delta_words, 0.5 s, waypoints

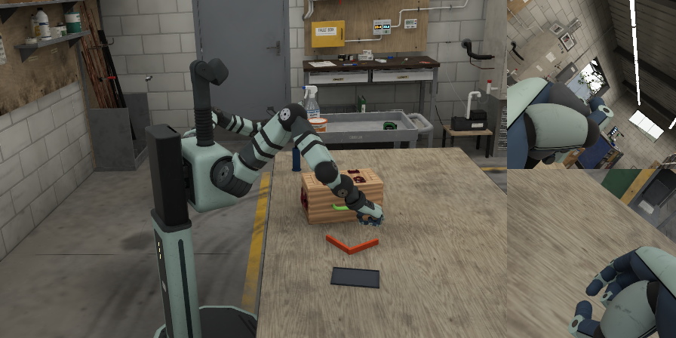R 338 750 1469, 2 96 29, 100 0 -7, 2, tips 15 29 90, 15 51 92, 5 37 62, -8 34 56. L 217 563 2368, 86 -30 -42, -37 22 -90, 0, tips 33 -54 86, 17 -30 63, 4 -28 60, -8 -27 55. Base. Camera 892, -2 34 94, 100 5 0

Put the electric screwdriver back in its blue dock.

R near 1 tipaway 0 close 1t500500500m500500500r500500500 L down 12 tipaway 0t497490494i501493479m501490484r500489487 B500500500
